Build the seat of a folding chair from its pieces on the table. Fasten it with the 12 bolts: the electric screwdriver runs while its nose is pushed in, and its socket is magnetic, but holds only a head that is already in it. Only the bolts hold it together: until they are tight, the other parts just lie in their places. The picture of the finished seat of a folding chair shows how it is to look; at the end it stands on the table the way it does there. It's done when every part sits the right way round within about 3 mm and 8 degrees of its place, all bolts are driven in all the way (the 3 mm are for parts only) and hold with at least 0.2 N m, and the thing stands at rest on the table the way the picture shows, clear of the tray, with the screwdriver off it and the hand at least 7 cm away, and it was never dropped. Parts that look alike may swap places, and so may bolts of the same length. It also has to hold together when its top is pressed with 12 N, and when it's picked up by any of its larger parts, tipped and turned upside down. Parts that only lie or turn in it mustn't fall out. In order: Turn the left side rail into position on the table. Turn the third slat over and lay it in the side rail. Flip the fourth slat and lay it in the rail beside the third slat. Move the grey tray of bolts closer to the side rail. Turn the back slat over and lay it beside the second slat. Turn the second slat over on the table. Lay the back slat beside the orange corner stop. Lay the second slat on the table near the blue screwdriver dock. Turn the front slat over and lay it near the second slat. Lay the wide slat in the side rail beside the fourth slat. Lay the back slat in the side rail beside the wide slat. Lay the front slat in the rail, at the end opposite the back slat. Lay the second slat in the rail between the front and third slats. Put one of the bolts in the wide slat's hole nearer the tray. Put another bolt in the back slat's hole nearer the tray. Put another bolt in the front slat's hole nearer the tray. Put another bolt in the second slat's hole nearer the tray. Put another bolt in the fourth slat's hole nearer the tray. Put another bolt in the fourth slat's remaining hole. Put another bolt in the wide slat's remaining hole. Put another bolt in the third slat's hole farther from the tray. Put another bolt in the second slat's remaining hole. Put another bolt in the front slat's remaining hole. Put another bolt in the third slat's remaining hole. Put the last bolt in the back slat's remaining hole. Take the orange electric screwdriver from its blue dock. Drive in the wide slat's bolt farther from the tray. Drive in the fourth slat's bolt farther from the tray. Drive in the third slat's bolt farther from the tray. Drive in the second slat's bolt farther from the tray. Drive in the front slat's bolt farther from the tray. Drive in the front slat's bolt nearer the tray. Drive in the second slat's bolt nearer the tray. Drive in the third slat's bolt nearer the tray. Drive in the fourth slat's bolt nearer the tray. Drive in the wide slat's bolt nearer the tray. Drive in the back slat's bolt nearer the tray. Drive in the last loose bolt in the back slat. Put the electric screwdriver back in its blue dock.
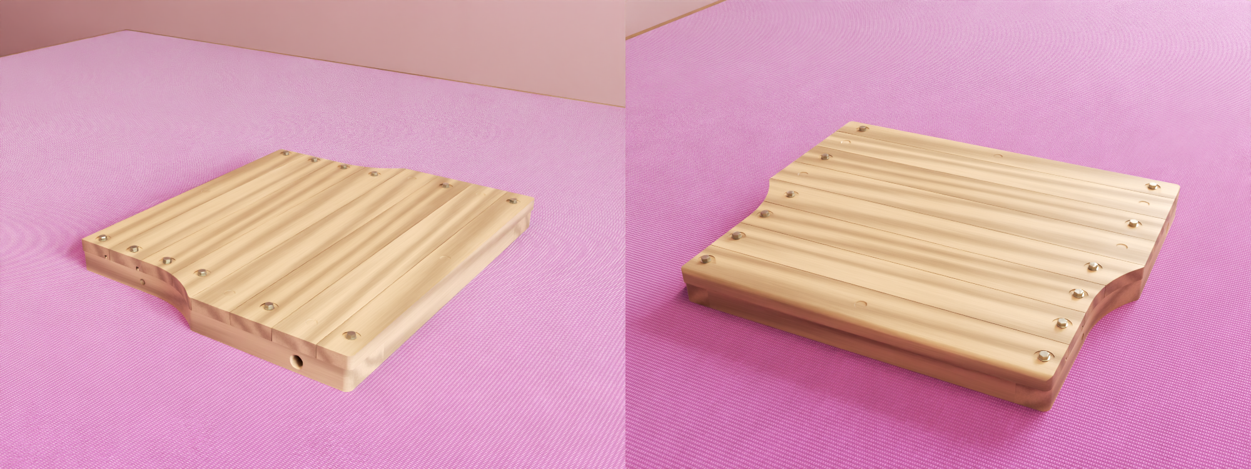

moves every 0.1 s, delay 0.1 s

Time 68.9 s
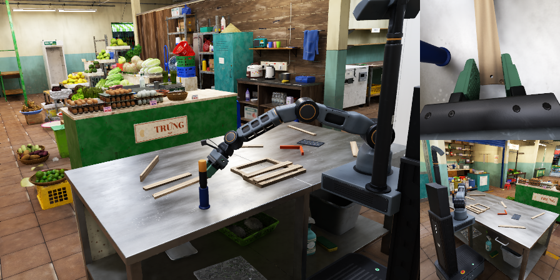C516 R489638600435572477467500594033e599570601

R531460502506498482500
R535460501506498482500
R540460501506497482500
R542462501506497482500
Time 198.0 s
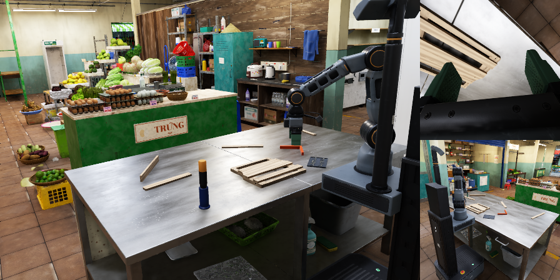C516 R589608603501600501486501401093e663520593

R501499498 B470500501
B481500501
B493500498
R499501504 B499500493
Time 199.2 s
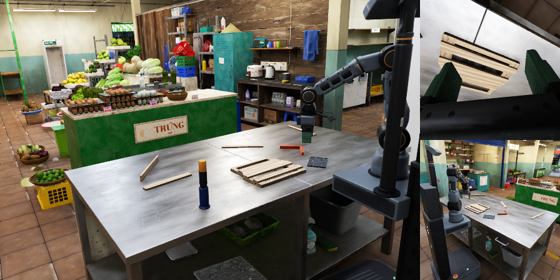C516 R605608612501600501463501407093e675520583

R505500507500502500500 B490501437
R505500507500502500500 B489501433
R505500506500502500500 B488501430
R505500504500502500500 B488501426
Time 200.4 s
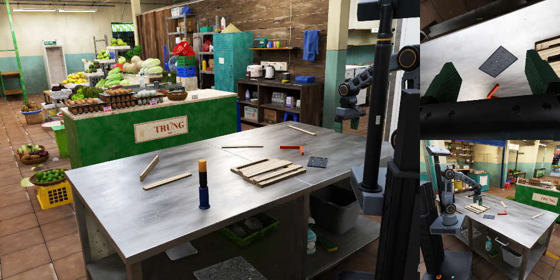C516 R662608641501600499409500459093e691520572

R499500500 B487501417
R498500500 B487501419
R497500500500499500500 B487501421
R497500500 B487501425
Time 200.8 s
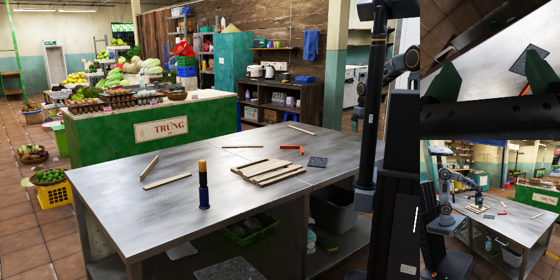C516 R683608640501600499402500482093e694520566

R496500500500499500500 B488501427
R495500500500498500500 B489501431
R494500501 B490501436
R494500501500498500500 B490501442
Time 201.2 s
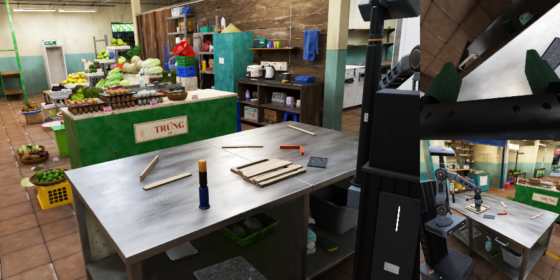C516 R699608635500600499400501501093e695520560

R493500502500498500500 B491501448
R492500502500498500500 B492501452
R492500502500497500500 B493501458
R492500502500497500500 B494501465
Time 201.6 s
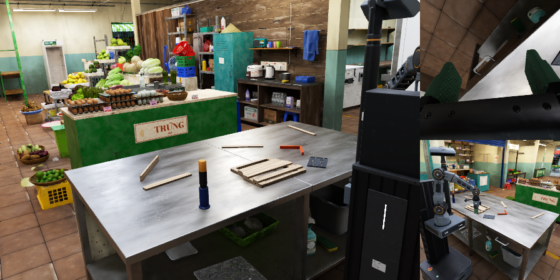C516 R707608630501600499401501514093e695520556

R491499502500497500500 B495501472
R490500503500497500500 B496501477
R491500503500497500500 B498501484
R491500503500497500500 B499501491
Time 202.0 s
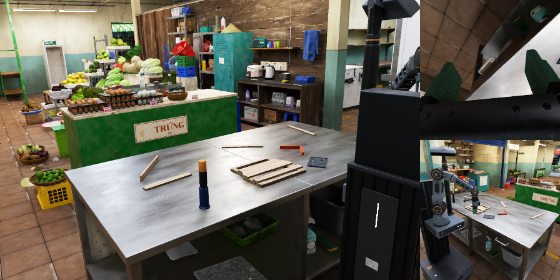C516 R709608628501600499402501517093e695520554

R491500504500497500500
R491500503500498500500 B504501499
R494500502500498500500 B510501500
R498500501 B517501499
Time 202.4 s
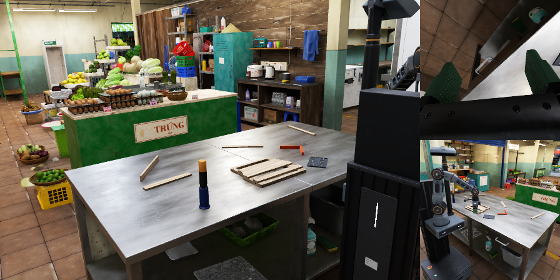C516 R707608630501600499401501514093e695520554

B523500498
R501500500 B528500496
R503500500 B533500495
R502500500500501500500 B539500496
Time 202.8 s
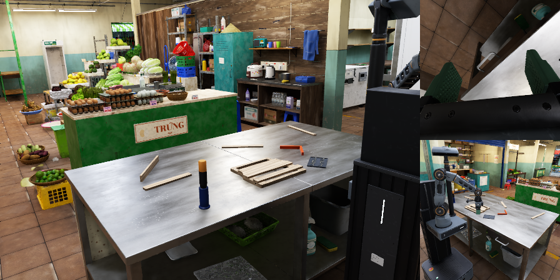C516 R715608636501600499401501513093e703520560

B544500496
B549500496
B553500496
B558499496
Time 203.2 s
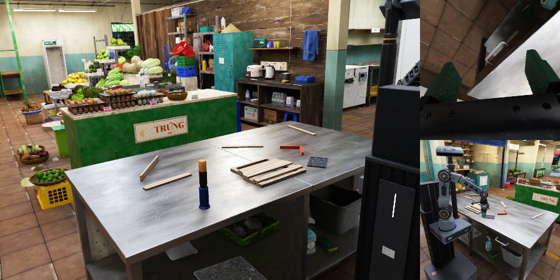C516 R732608647501600499401501514093e718520570

B561499497
B565499498
R499500500500499500500 B568499499
B569499499
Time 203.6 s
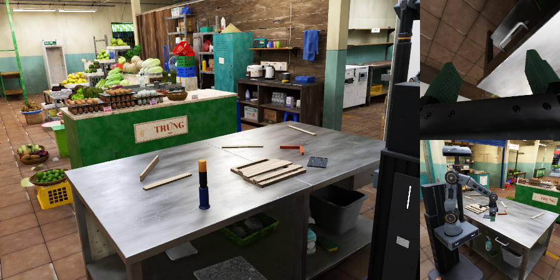C516 R755608662501600499401501515093e740520585

R499500500 B571499500
R499500500 B573500501
R499500500 B574500501
B575500501
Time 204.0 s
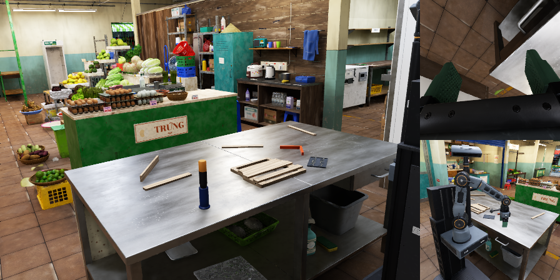C516 R780608679501600499401501514093e765520602

B574500500
R500500500 B573500500
B572500500
B571500500
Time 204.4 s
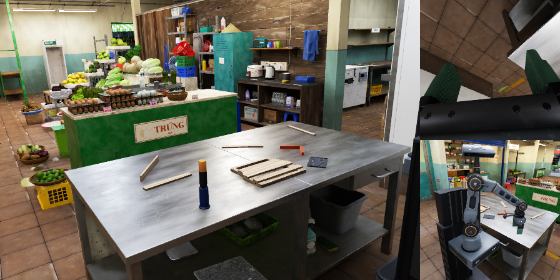C516 R807608697501600499401501514093e792520620

B568500500
B565500500
B563500500
B560500500
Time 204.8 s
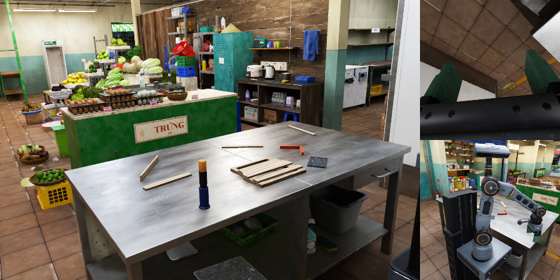C516 R831608713501600499401501514093e817520636

B556500500
B551500500
B546500500
B542500500
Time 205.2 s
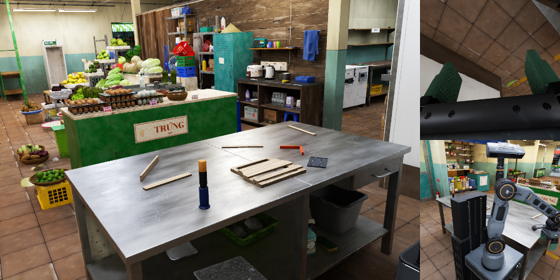C516 R851608726501600499401501514093e837520650

B536500500
B531500500
B525500500
B520500500
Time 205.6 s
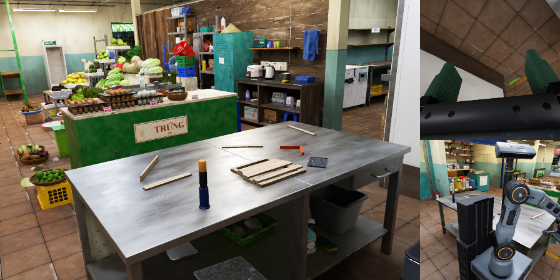C516 R864608735501600499401501514093e851520659

B514500500
B507500500
B503500502
R498499500 B504500506
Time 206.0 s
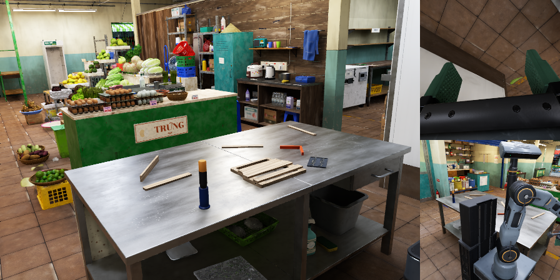C516 R868608737501600499401501514093e856520662

R496500501500499500500 B509500513
R494500502500497500500 B514500520
R492500503500497500500 B520500527
R491500502500497501500 B525500533
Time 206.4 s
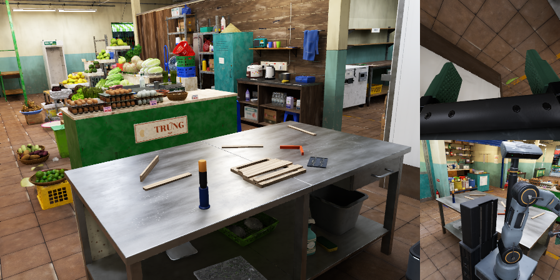C516 R866608741501600499400501507093e859520665

R491501502500497501500 B530501539
R490500501500497500500 B534501546
R491500501500497500500 B539502551
R492500501500497500500 B543502556
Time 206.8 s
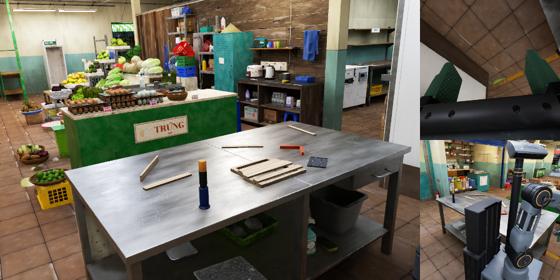C516 R860608752501600499400501491093e866520674

R493500500500498500500 B547502560
R494500499500498500500 B550503565
R494500499500498500500 B554503570
R493500499500498500500 B557504574
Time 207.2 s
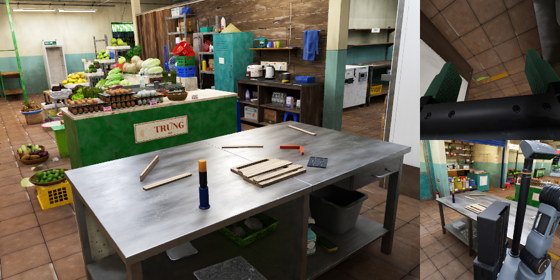C516 R853608765501600500405501468093e875520691

R495500499500498500500 B559504576
R495500498500498500500 B561505580
R496500499 B563505580
R497500499500499500500 B565505582
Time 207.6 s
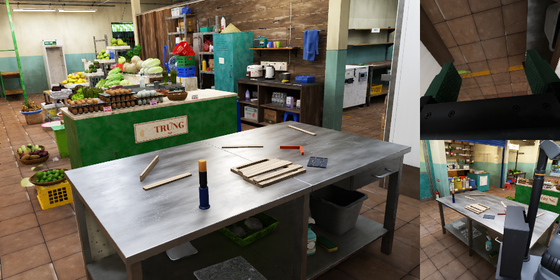C516 R842608780501600500417501445093e883520713

R498500499 B565505582
B566505585
R498500499 B565505584
B565505584
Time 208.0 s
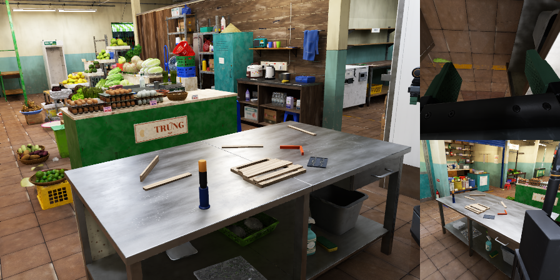C516 R829607793501600501434501425093e886520740

B564505582
R500500500 B563505580
R501500502 B562505579
R501500502 B559505576
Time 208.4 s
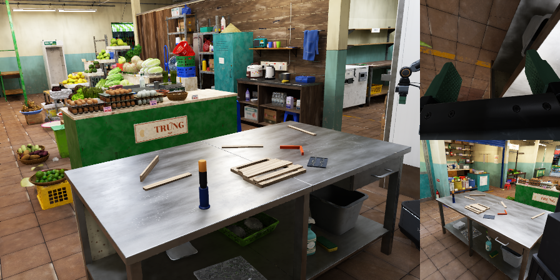C516 R813608804501600501455501411093e882520766

R501500503500501500500 B556505571
R502500504500502500500 B553504567
R502500505500502500500 B551504562
R502500505500502500500 B547503559
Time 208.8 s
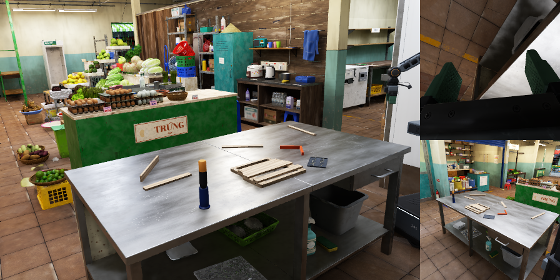C516 R798608811501600501473501404093e873520788

R502500505500502500500 B543503554
R502500505500502500500 B539503549
R501500506500502500500 B534502543
R502500507500502500500 B529502536
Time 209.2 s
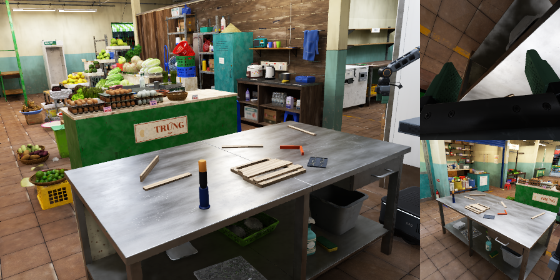C516 R786608815501600501487501401093e863520803

R502500508500503500500 B525502530
R502500509500503500500 B520501523
R502500510500503500500 B515501516
R503500510500503500500 B509501510
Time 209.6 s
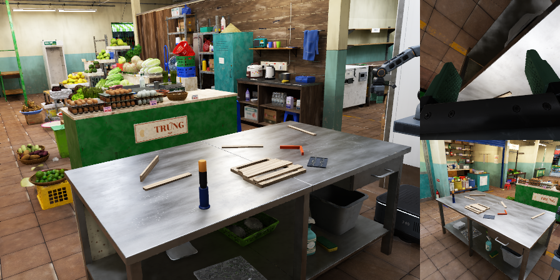C516 R780608819501600501491501400093e856520811

R503499508500503500500 B504501506
R502499507500502500500 B503501502
R501500506500502500500 B506501502
B512501502
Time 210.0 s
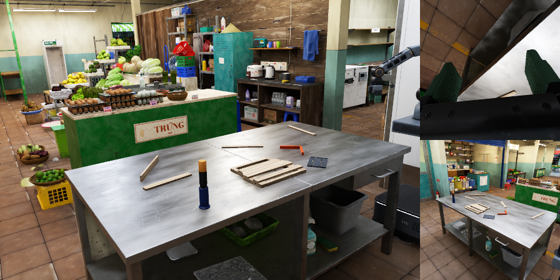C516 R779607823501600500489500401093e854520814

R500500502 B518501500
R501500503 B523501497
R501500504500501500500 B528501494
R501500504 B533500493
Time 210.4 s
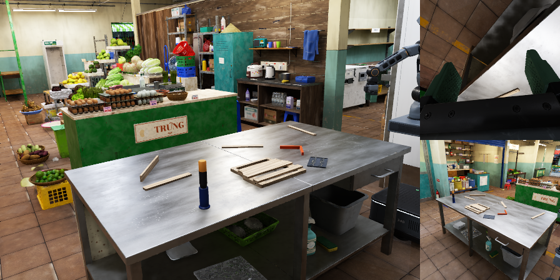C516 R774608830501600500490500401093e850520820

R501500504500501500500 B539500491
R501500503500501500500 B544500491
R500500502 B548499492
B552499492
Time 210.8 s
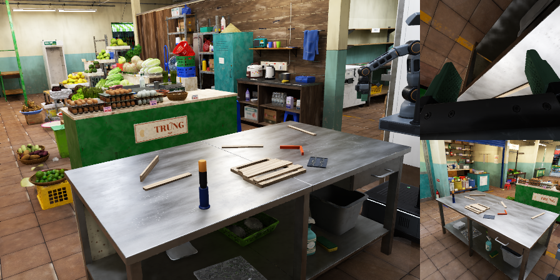C516 R764608845501600500488501401093e841520833

B556499493
R500500500 B560499495
R500500499 B563499495
B565498496
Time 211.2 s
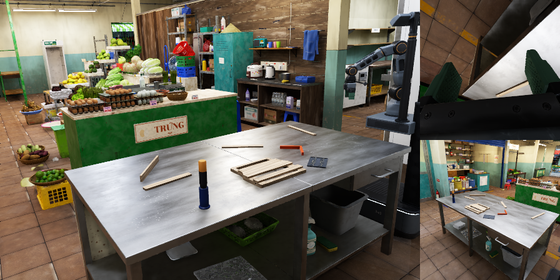C516 R750608866501600500487501401093e827520853

R501500499 B568498496
R500500499500499500500 B571498499
R499500498 B572499501
R500500498500499500500 B573499502
